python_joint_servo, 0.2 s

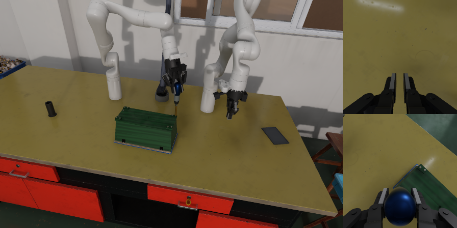R joints 20 40 -74 83 59 70 124, 390 153 311, 32 29 -90, 67 -75 0, 35. L joints -42 18 -36 103 12 62 82, 432 422 232, 0 0 -100, -99 -17 0, 11. Camera 1310 262 809, -81 -11 -58, -17 98 5
right.servo_j([0.354, 0.699, -1.284, 1.442, 1.029, 1.223, 2.170])
right.gripper.move(0.035)
left.servo_j([-0.729, 0.322, -0.629, 1.802, 0.211, 1.086, 1.425])
left.gripper.move(0.011)

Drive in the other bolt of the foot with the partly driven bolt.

right.servo_j([0.354, 0.701, -1.281, 1.449, 1.032, 1.217, 2.165])
right.gripper.move(0.025)
